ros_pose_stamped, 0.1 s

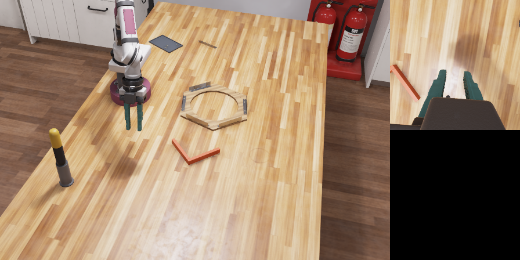R 156 -353 152, 6 -27 -96, -100 -7 -4, 28. Camera 603 -1361 1107, -17 73 -66, 97 25 2
pose: {position: {x: 0.1558, y: -0.3527, z: 0.1524}, orientation: {x: 0.721, y: -0.679, z: 0.115, w: 0.081}}
gripper: {position: 0.0283}

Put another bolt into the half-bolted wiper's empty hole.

pose: {position: {x: 0.1906, y: -0.3066, z: 0.1475}, orientation: {x: 0.746, y: -0.653, z: 0.120, w: 0.055}}
gripper: {position: 0.0108}
